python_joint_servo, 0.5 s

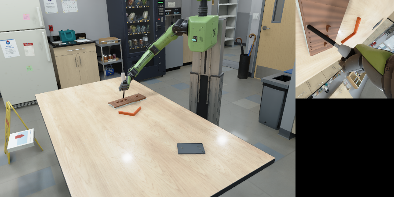R joints -25 53 74 24 -59, 434 -540 146, 88 -46 -8, 38 80 -45, 0, tips 35 64 102, 20 38 67, 5 37 67, -9 35 61. Torso joints 805. Base. Camera 1699 635 778, -75 -53 -40, -56 83 -4
arm.servo_j([-0.428, 0.930, 1.286, 0.425, -1.026])
arm.gripper.move(0.000)
arm.move_thumb(0.035, 0.064, 0.102)
arm.move_index(0.020, 0.038, 0.067)
arm.move_middle(0.005, 0.037, 0.067)
arm.move_ring(-0.009, 0.035, 0.061)
torso.move(0.805)
base.move(0.000, 0.000, 0.000)

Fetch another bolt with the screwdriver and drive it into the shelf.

arm.servo_j([-0.437, 0.951, 1.336, 0.351, -1.052])
arm.move_thumb(0.035, 0.065, 0.101)
arm.move_index(0.021, 0.044, 0.057)
arm.move_middle(0.005, 0.047, 0.060)
arm.move_ring(-0.010, 0.044, 0.052)
